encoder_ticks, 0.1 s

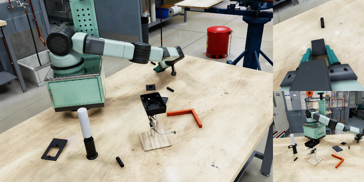R joints -84 104 76 53 -41 61 -92, -356 469 20, -66 -35 -67, -48 88 0, 51. Camera 1174 269 727, -87 2 -49, 7 99 -9
1090,3234,2910,2656,1580,2743,1006,51

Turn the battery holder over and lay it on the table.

1090,3234,2910,2656,1580,2743,1006,45
